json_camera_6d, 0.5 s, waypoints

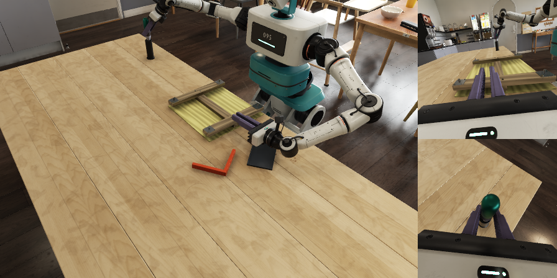R -353 -605 1755, -57 44 69, 38 -61 70, 32. L 114 -91 1258, -66 -47 59, 75 -43 50, 13. Base. Camera 839, -1 -76 -65
{"right": {"position": [-0.353, -0.605, 1.755], "rotation": [-0.727, -0.662, -0.182, 0.377, -0.606, 0.700], "gripper": 0.032}, "left": {"position": [0.114, -0.091, 1.258], "rotation": [-0.019, -0.774, -0.633, 0.751, -0.429, 0.502], "gripper": 0.013}, "base": [0.000, 0.000, 0.000]}

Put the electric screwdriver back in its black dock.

{"right": {"position": [-0.352, -0.595, 1.763], "rotation": [-0.727, -0.662, -0.183, 0.376, -0.606, 0.701], "gripper": 0.000}, "left": {"position": [0.115, -0.091, 1.258], "rotation": [-0.018, -0.774, -0.633, 0.751, -0.429, 0.502], "gripper": 0.013}, "base": [0.000, 0.000, 0.000]}
